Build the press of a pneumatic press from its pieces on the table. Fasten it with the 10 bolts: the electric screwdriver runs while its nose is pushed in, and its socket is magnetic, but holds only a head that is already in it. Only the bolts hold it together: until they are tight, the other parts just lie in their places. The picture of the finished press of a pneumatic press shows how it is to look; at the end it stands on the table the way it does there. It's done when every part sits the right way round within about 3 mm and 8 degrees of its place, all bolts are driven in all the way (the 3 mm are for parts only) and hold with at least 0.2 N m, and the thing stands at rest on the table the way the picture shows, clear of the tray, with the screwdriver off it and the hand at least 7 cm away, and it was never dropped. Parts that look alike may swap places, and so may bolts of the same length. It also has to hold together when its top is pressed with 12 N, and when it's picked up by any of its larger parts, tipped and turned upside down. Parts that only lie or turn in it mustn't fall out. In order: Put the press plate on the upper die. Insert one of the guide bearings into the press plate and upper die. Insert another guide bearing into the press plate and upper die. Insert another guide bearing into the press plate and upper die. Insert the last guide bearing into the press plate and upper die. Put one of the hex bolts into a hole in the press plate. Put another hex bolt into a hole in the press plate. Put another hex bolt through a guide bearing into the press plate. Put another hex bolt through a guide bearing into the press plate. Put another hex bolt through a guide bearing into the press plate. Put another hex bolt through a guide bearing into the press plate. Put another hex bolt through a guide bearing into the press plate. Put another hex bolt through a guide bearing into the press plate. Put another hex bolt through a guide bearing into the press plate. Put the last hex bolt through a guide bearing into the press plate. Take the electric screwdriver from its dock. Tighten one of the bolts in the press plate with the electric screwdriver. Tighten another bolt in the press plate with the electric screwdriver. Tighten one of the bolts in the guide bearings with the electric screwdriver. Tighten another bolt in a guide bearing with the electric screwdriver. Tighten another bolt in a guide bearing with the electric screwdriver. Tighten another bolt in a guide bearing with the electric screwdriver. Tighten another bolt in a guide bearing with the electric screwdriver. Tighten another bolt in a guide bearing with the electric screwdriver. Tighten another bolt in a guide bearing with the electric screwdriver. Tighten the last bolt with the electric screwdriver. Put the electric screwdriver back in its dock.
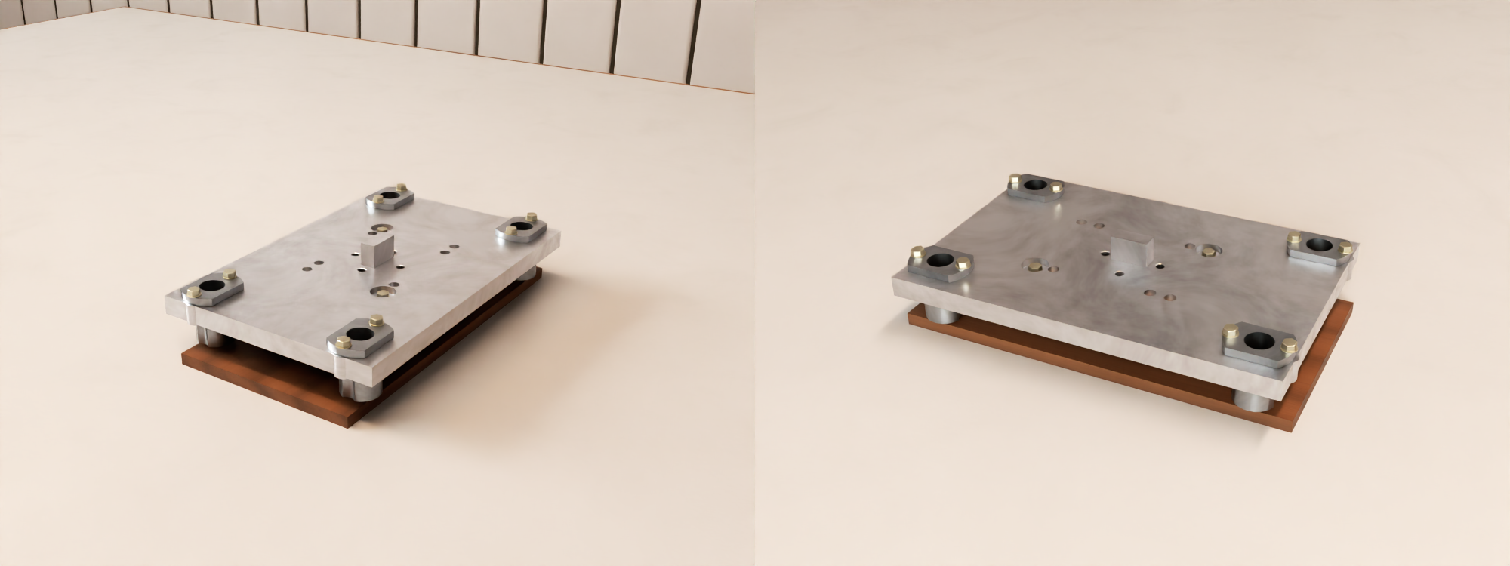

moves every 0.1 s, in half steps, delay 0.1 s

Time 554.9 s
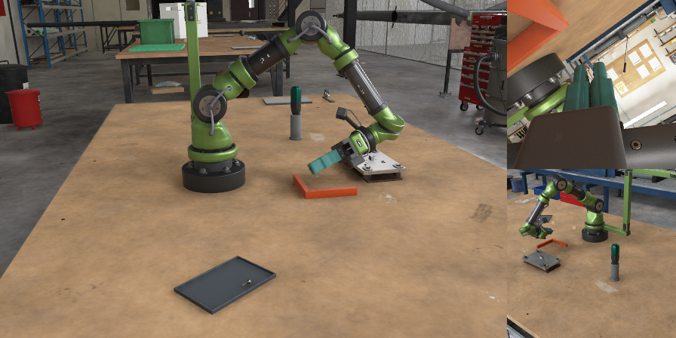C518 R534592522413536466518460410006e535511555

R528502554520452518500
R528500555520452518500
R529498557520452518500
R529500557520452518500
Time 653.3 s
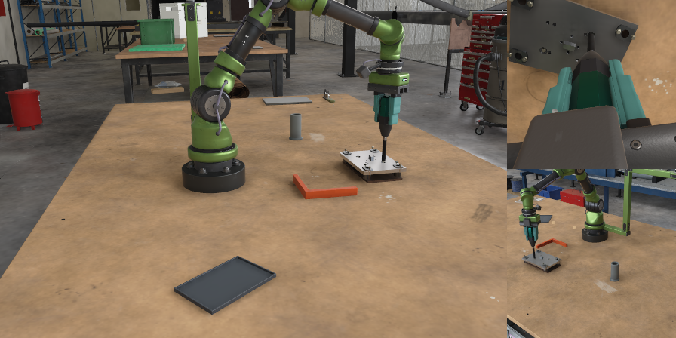C518 R588574564501600500563500422034e513492566

R497514499
R496516500
hold
hold
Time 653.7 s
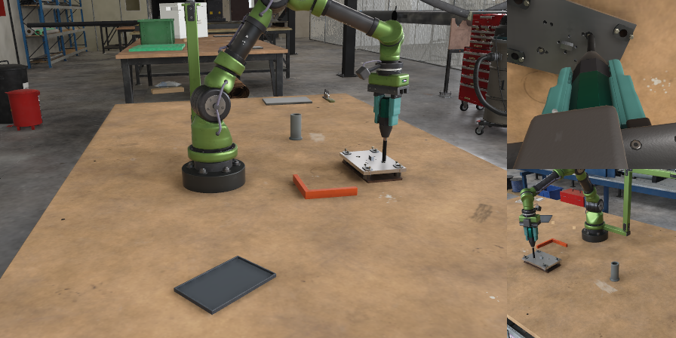C518 R588575563501600500563499422034e513492566

R499516503
hold
R498512501
R498512501
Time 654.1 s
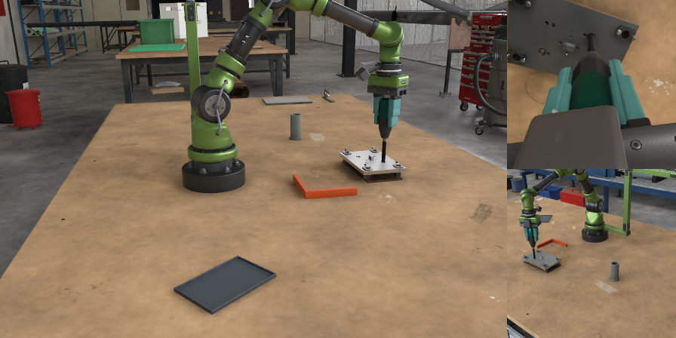C518 R588575563501600500563500422034e514492566

hold
hold
hold
hold
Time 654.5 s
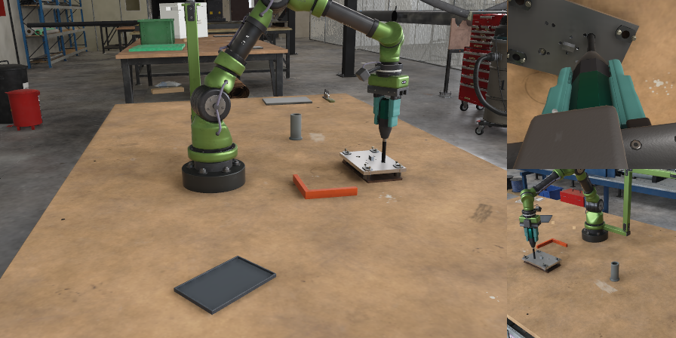C518 R588576563501600500563500422034e514492566

hold
hold
hold
hold
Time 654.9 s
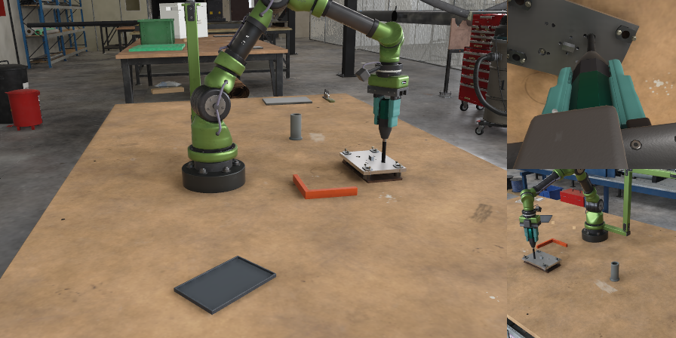C518 R588576563501600500563500422034e514492566

R498510501
hold
R498510501
hold
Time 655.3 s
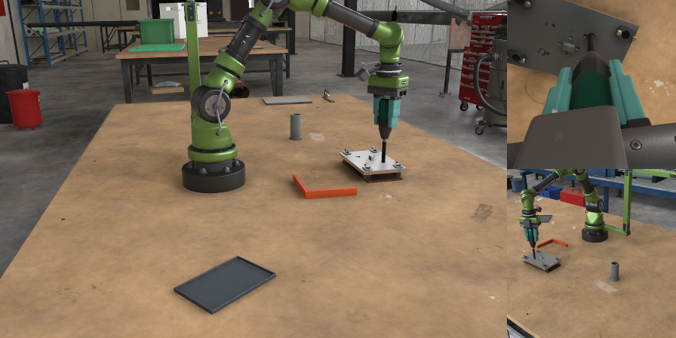C518 R588576564501600500563500422034e514492566

hold
hold
R498510501
hold
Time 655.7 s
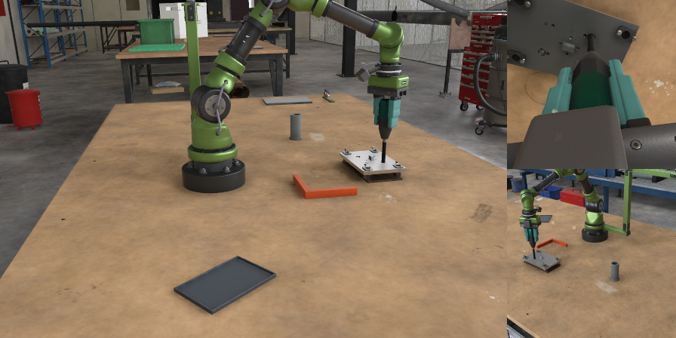C518 R588576564501600500563500422034e514492566

R498510501
hold
R498512501
hold
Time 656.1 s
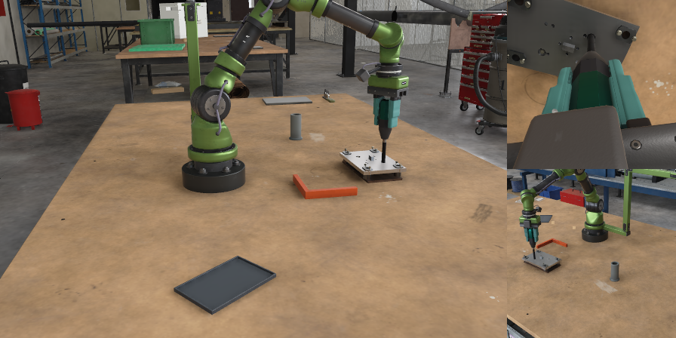C518 R588576564501600500563500422034e514492566

hold
hold
hold
R496510501
